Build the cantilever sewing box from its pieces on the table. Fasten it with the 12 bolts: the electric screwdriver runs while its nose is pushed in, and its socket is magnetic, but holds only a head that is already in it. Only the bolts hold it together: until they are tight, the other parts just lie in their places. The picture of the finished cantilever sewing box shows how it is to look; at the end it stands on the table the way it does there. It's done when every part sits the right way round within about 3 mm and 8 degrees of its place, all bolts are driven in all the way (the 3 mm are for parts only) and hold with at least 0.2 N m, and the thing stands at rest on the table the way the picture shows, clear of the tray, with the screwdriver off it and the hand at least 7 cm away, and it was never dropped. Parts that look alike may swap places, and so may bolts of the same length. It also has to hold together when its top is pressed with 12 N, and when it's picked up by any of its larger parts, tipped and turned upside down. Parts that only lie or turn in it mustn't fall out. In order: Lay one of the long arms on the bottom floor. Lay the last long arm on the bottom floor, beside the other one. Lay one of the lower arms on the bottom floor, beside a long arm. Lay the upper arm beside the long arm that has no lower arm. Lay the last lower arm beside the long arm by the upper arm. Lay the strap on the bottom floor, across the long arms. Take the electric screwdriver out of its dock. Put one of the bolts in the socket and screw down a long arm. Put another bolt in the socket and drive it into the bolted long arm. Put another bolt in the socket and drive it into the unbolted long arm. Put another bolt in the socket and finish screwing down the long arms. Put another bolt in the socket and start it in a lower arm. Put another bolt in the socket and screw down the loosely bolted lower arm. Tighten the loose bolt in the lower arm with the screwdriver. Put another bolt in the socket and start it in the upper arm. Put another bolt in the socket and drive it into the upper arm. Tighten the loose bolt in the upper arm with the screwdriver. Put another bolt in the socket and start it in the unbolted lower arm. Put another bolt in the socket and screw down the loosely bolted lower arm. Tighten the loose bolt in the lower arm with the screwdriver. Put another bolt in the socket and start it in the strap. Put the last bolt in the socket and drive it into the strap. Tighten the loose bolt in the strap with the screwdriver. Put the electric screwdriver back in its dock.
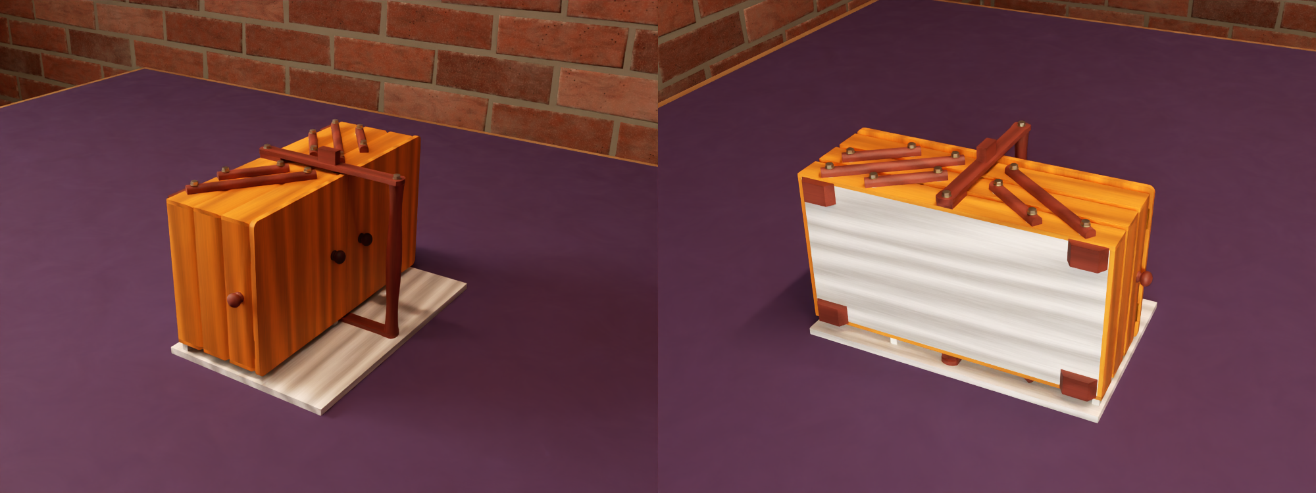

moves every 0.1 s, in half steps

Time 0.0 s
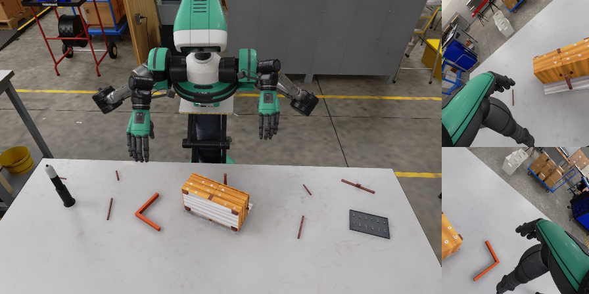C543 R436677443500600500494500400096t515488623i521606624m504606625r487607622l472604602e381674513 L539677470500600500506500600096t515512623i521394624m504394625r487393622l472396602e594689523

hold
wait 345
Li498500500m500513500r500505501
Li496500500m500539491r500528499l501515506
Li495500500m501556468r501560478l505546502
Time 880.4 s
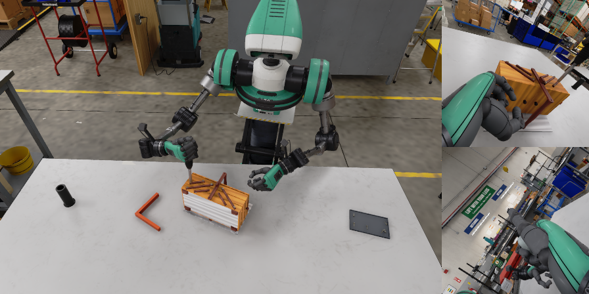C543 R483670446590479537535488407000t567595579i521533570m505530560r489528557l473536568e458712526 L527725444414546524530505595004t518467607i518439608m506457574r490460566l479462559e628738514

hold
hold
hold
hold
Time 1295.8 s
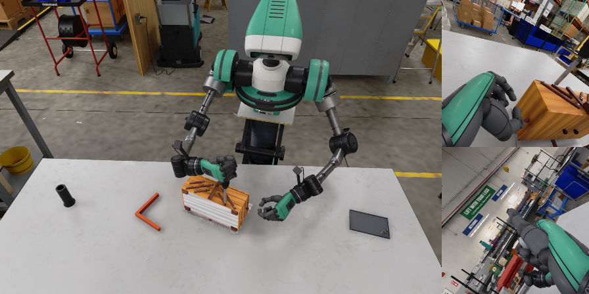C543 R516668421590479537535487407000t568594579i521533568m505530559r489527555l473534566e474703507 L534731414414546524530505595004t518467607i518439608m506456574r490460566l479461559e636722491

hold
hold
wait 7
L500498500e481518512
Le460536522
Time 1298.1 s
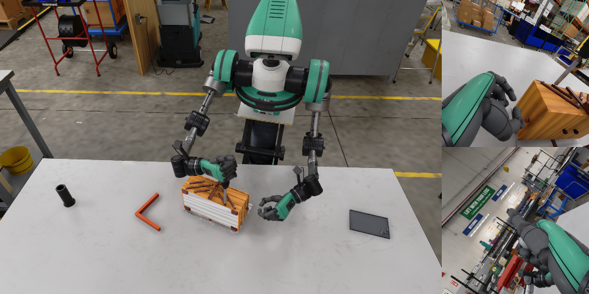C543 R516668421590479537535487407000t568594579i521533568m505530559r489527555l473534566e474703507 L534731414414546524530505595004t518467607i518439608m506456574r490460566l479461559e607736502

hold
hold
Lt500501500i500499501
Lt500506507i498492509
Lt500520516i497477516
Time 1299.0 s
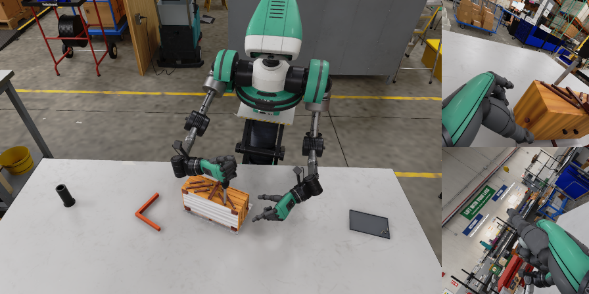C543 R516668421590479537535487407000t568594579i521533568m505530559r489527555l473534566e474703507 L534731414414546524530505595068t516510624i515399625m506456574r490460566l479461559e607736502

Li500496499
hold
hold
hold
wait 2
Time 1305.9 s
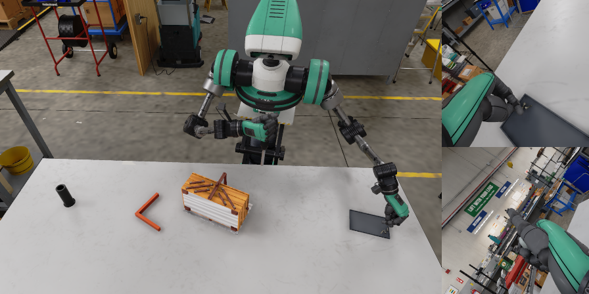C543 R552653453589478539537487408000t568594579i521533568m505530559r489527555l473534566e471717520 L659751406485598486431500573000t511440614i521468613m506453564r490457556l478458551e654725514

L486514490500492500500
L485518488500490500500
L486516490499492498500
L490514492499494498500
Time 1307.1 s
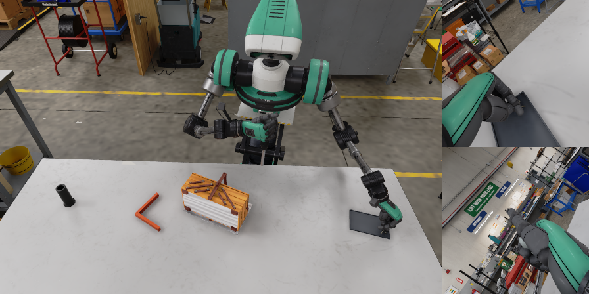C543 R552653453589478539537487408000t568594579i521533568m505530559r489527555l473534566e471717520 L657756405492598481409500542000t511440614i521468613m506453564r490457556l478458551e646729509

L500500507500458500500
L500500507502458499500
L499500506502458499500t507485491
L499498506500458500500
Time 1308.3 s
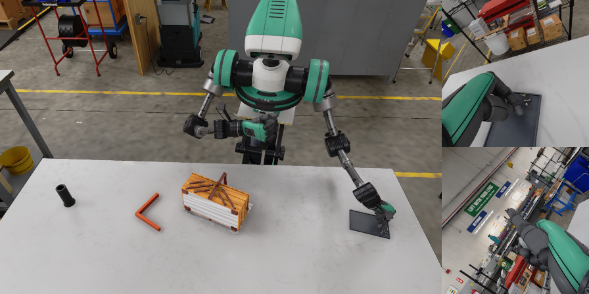C543 R552653453589478539537487408000t568594579i521533568m505530559r489527555l473534566e470717520 L657756409507598480405500470000t511440614i521468613m506452564r490457556l478458551e631727495

L497500514
L496500512
L497500511
L497498511
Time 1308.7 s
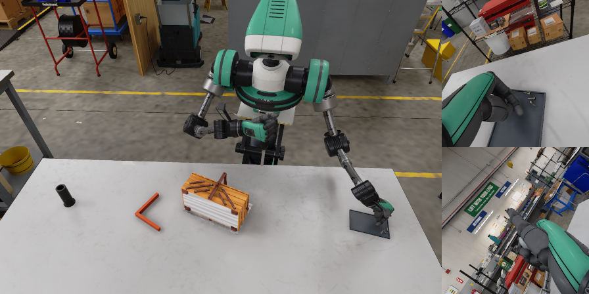C543 R552653453589478539537487408000t568594579i521533568m505530559r489527555l473534566e470717520 L656756412507598480405500470000t511440614i521468613m506452564r490457556l478458551e631729497

L498498508
L499498506
L499492503
L501486502500504500500
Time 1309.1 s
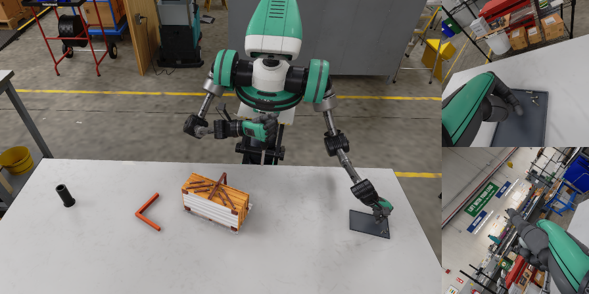C543 R552653453589478539537487408000t568594579i521533568m505530559r489527555l473534566e470717520 L656755413506598480404500471000t511440614i521468613m506452564r490457556l478458551e632729498

L502484499500516500500
L502490499500532500500
L503492498500546500500
L504492495500556500500
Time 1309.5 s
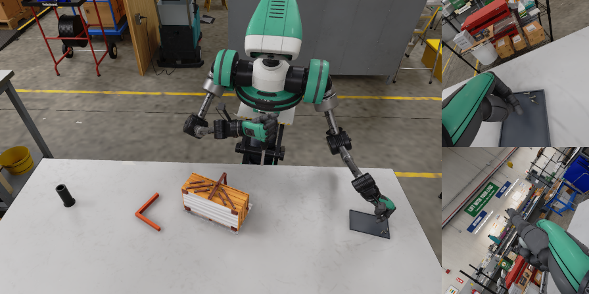C543 R552653453589478539537487408000t568594579i521533568m505530559r489527555l473534566e470717520 L656753412502598480400501495000t511440614i521468613m506452564r490457556l478458551e636730502

L504494495500562500500e549502545
L504494495500562500500
L504494495498562501500
L504492495498562501500
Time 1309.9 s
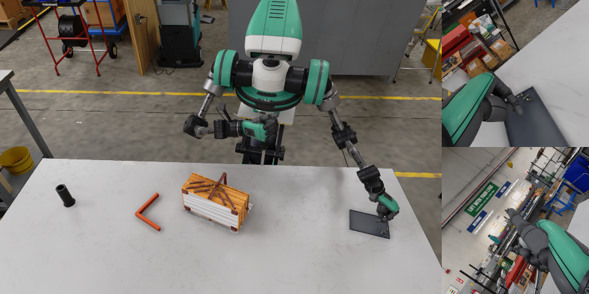C543 R552653453589478539537487408000t568594579i521533568m505530559r489527555l473534566e470718520 L656752411493598481408501539000t511440614i521468613m506452564r490457556l478458551e645730511

L505494497500562500500
L504492495500562500500
L504494495498562501500
L504494495499562503500
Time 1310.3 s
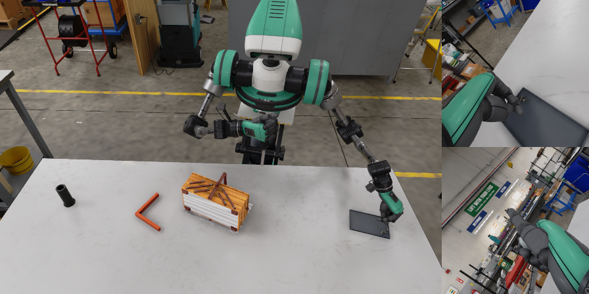C543 R552653453589478539537487408000t568594579i521533568m505530559r489527555l473534566e470718520 L657751410486598487434501575000t511440614i521468613m506452564r490457556l478458551e653727517

L504494495499562503500e539472514
L504494495498560501500
L502496496500560500500
L502498496500562500500
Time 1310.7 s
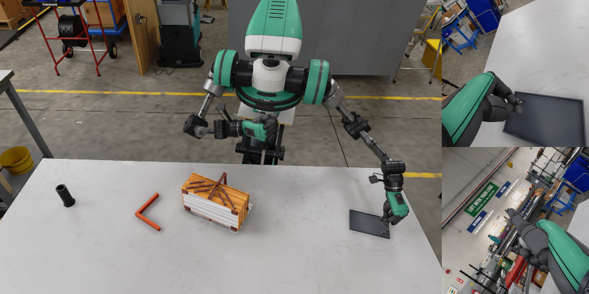C543 R552653453589478539537487408000t568594579i521533568m505530559r489527555l473534566e470718520 L657750409481598495473500596000t511440614i521468613m506452564r490457556l478458551e660721519

L503498498501562502500
L502500499499562503500
L502500499499562503500
L500500500500562500500
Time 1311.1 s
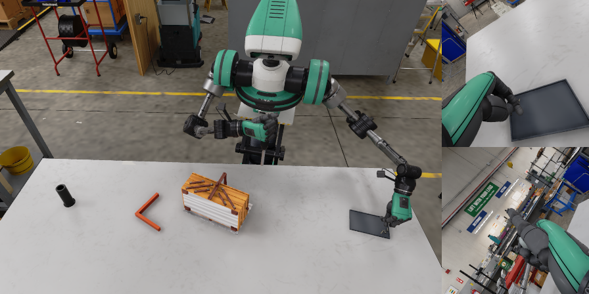C543 R552653453589478539537487408000t568594579i521533568m505530559r489527555l473534566e470718520 L657750409480598503517500598000t511440614i521468613m506452564r490457556l478458551e663716514

L502498499500562500500
L501498497500562500500
L499498498500560500500
L499498498500560500500
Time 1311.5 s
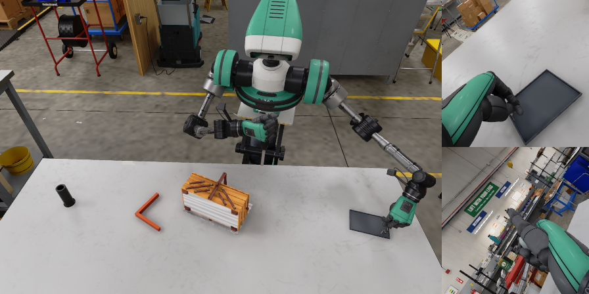C543 R552653453590478539537487408000t568594579i521533568m505530559r489527555l473534566e470718520 L657750409484598512558500582000t511440614i521468613m506452564r490457556l478458551e662710503

L500498500500560500500
L499498498500558500500
L497500499500546500500
L500498500500530500500
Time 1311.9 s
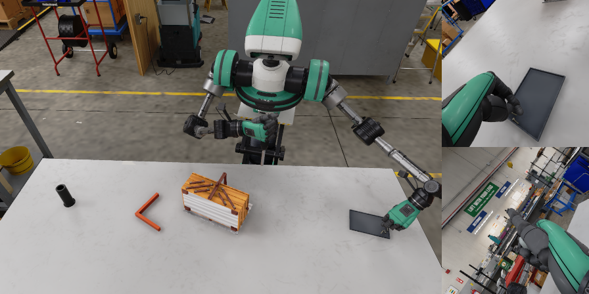C543 R552653453589478539537487408000t568594579i521533568m505530559r489527555l473534566e470718520 L657750409489598517583500555000t511440614i521468613m506452564r490457556l478458551e657703490

L501500502500514500500
hold
hold
L500498500
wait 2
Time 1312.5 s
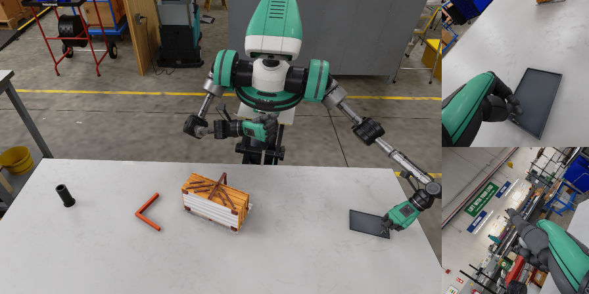C543 R552653453589478539537487408000t568594579i521533568m505530559r489527555l473534566e470718520 L657750409489598517585500552000t511440614i521468613m506452564r490457556l478458551e655701487

Lt507486492i502507495m500502500
Lt505494497i499494504
Lt505522510i496471513m500501501r500501502l500500501
Lt504551513i495440513m500502504l500500502
Lt501561509i496434508m500503506r500503506l500501503
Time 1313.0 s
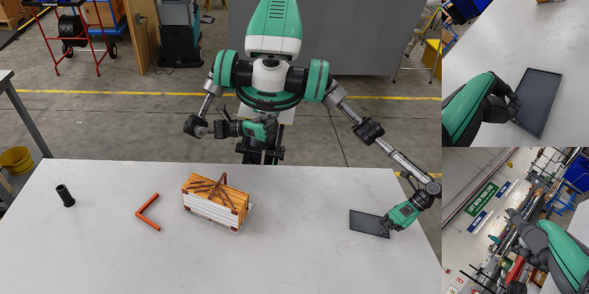C543 R552653453589478539537487408000t568594579i521533568m505530559r489527555l473534566e470718520 L657750409489598517585500552014t511469627i516428629m506454567r490458558l478458552e655701487

Lt504549504m500501507r500502507l500502504
Lt503528496i500480495m500501505r500501504l501502506
Lt503516497m500501504r500500502
Lr500500502l501501503
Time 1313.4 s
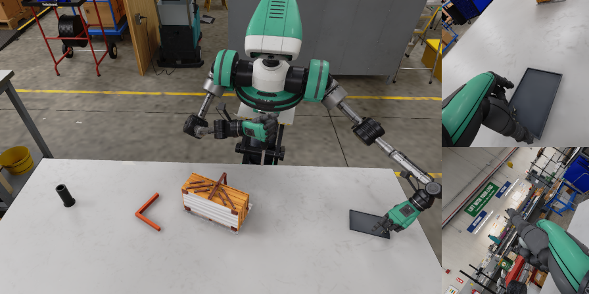C543 R552653453589478539537487408000t568594579i521533568m505530559r489527555l473534566e470718520 L657750409489598517585500552068t515509624i516398625m506456573r490460564l479461559e655701487

hold
Lr500500502l500500501
Lt500492502i500503501
Lt500486502i500508501
Lt500485499i500511500
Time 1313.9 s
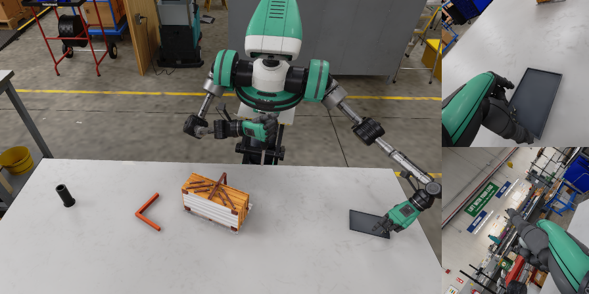C543 R552653453589478539537487408000t568594579i521533568m505530559r489527555l473534566e470718520 L657750409489598517585500552061t515505624i516402626m506456574r490460566l479461560e655701487

Lt500488494i500509497
Lt500490488i500509491
Lt500489484i500511483
Lt501489488i501510485
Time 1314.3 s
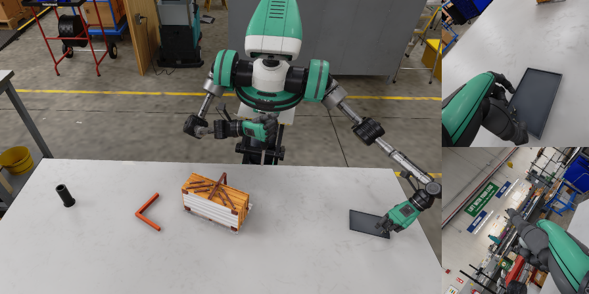C543 R552653453589478539537487408000t568594579i521533568m505530559r489527555l473534566e470718520 L657750409489598517585500552036t516488613i516418616m506456574r490460566l479461560e655701487

Lt501487493i501509491
Lt501490498i501510498
Lt501489500i501512500
Lt501493500i501512500
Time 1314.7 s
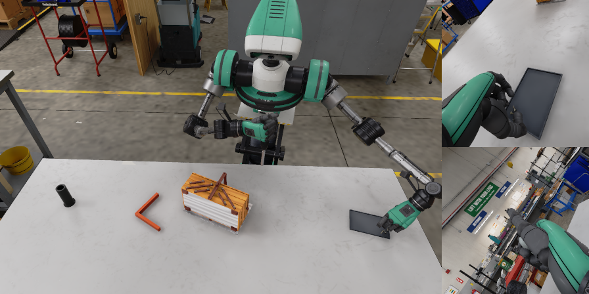C543 R552653453589478539537487408000t568594579i521533568m505530559r489527555l473534566e470718520 L657750409489598517585500552016t517474607i517431608m506456574r490460566l479461560e655701487

Li501510500
Lt500497500i500505500
Lt500495500i500503500
Lt500502499i501504499
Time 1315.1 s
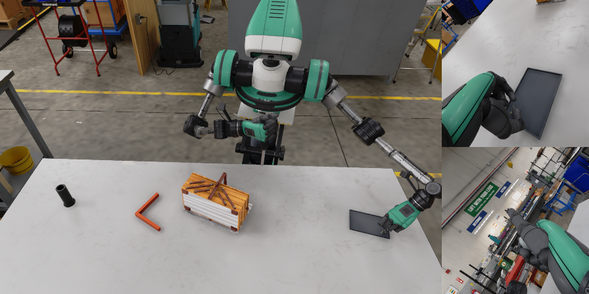C543 R552653453589478539537487408000t568594579i521533568m505530559r489527555l473534566e470718520 L657750409489598517585500552005t517468607i518440608m506456574r490460566l479461560e655701487

Lt501494496i502511495m500500498r500500498l500500498
Lt502486492i504517490m500500497r500500497l501500497
Lt502484491i503515490m500500497r500500497
Lt499503503i498491504m500500502r500500502l500500501
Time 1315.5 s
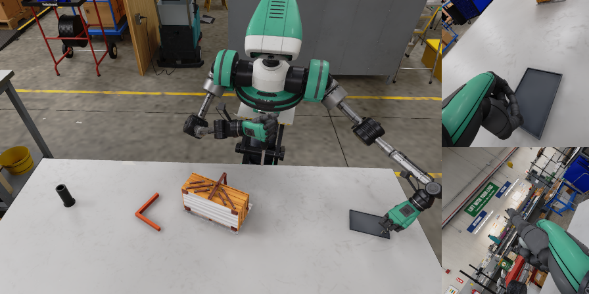C543 R552653453589478539537487408000t568594579i521533568m505530559r489527555l473534566e470718520 L657750409489598517585500552000t518461603i520450604m506456571r490460563l479461557e655701487

Lt499503503m500500502r500500502
Lm500500502r500500502
Lm500500501r500500501l500500501
hold
Lm500500501
hold
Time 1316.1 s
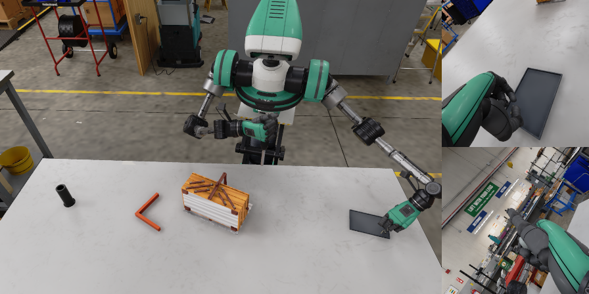C543 R552653453589478539537487408000t568594579i521533568m505530559r489527555l473534566e470718520 L657750409489598517585500552001t518465606i518441607m506456574r490460566l479461560e655701487

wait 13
L498500501
L498508501
L500516500
L501520502
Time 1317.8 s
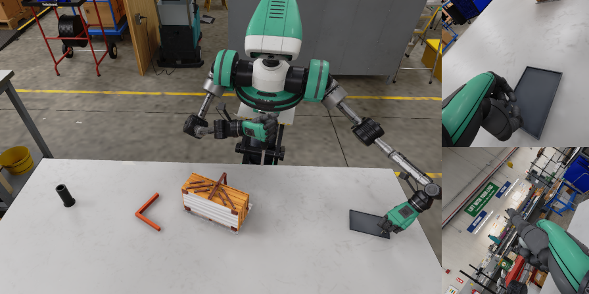C543 R552653453589478539537487408000t568594579i521533568m505530559r489527555l473534566e470718520 L657753409489598517585500552001t517464606i518441607m506456574r490460566l479461560e655701487

L501518502
L501512502
L500504500
hold
hold
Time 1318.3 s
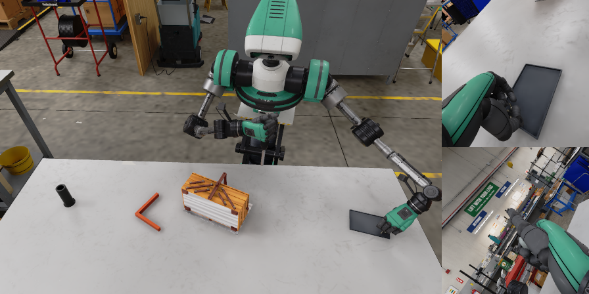C543 R552653453589478539537487408000t568594579i521533568m505530559r489527555l473534566e470718520 L657755409489598517585500552001t517464606i518441607m506456574r490460566l479461560e654702487

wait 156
L498496501500502500500
L498484501
L498474501
L501470502
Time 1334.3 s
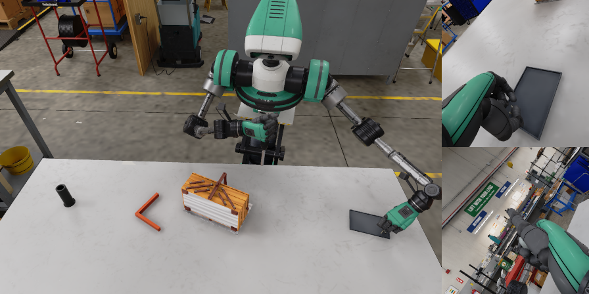C543 R552653453589478539537487408000t568594579i521533568m505530559r489527555l473534566e470718520 L657752409490598517586500552001t517464606i518441607m506456574r490460566l479461560e655701487

L501474502
L501482502
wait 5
Lt500500501i500500501
Lt500504506i498495508
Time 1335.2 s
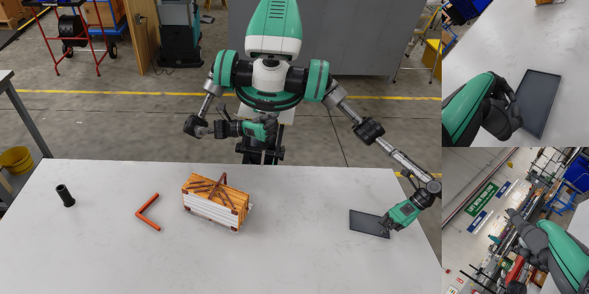C543 R552653453589478539537487408000t568594579i521533568m505530559r489527555l473534566e470718520 L657749409490598518586500552001t518465606i518441608m506456574r490460566l479461560e655701487

Lt500517515i497480516
Lt499534517i496463515
Lt499539510i498462506
Lt499529502i501477500
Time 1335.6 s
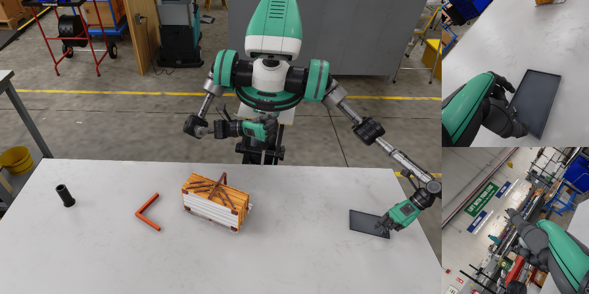C543 R552653453589478539537487408000t568594579i521533568m505530559r489527555l473534566e470718520 L657749409490598518586500552051t517497625i514405625m506456574r490460566l479461560e655701487

Lt498515498i501490498
hold
hold
Lt500501500
hold
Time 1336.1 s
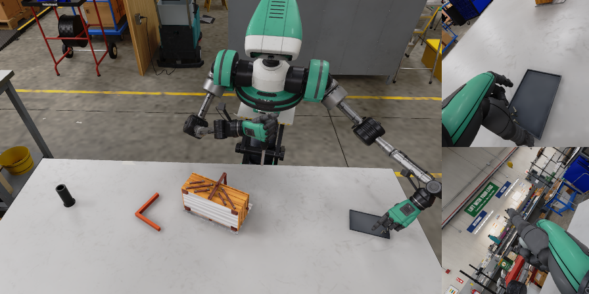C543 R552653453589478539537487408000t568594579i521533568m505530559r489527555l473534566e470718520 L657749409490598518586500552072t515512623i515395623m506456574r490460566l479461560e655701487

hold
L500498500500496500500t500496501i500503501
L502498499502490499500
L502498499502482499500t500493501i500507502
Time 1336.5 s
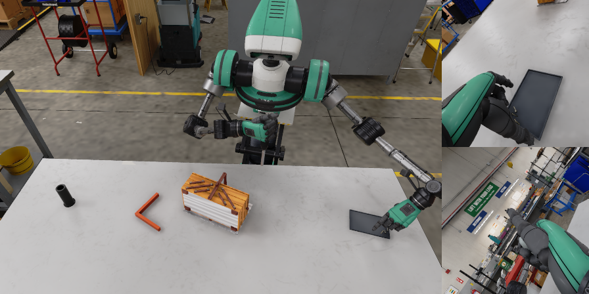C543 R552653453589478539537487408000t568594579i521533568m505530559r489527555l473534566e470718520 L657749409489598518584499554068t515509624i515397624m506456574r490460566l479461560e656701488

L503498501500478500500t500491502i500512502m500500499l500500499
L503498501498476501500t500481503i500522503m500500497r500500498l500500498
L503498501498476501500t501466501i502535500r500500497l501500497
L503498501500476500500t501467498i502531497m500500497r500500497
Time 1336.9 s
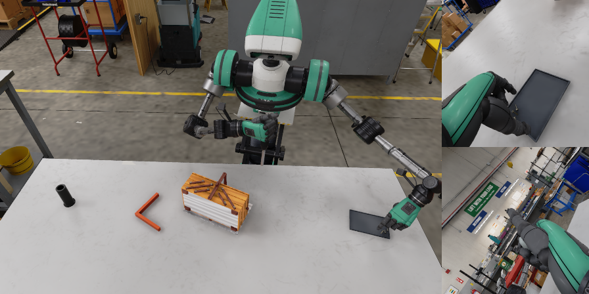C543 R552653453589478539537487408000t568594579i521533568m505530559r489527555l473534566e470718520 L657748409486598515574500567034t515488627i515422627m506456572r490460564l479461558e659705494

L502498499500476500500t502464491i503534489m500500497r500500497l501499497
L500498500500476500500i503521490l500500499
L501500502500474500500t500499498i500499499m500500501r500500501l500500501
L503500501500474500500t499513503i498485505m500500502r500499503l500500503
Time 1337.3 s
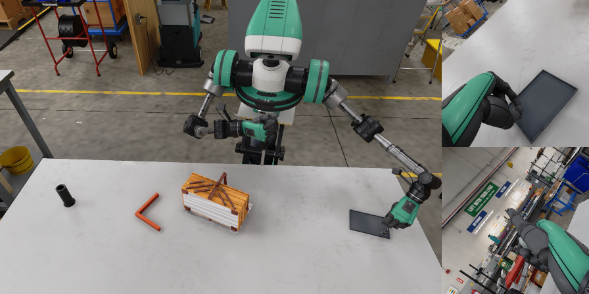C543 R552653453589478539537487408000t568594579i521533568m505530559r489527555l473534566e470718520 L657748408484598513561499580000t517460621i518448620m506456569r490460562l479461556e662708500

L503498501500476500500t498523503i497476505m500500502r500499503l500500504
L500498500500476500500t499514502i498486503m500500502r500500502l500500502
L501498502500474500500i499494501m500500502r500500502l500500501
L503500501498472501500t500495500i500503500m500500503
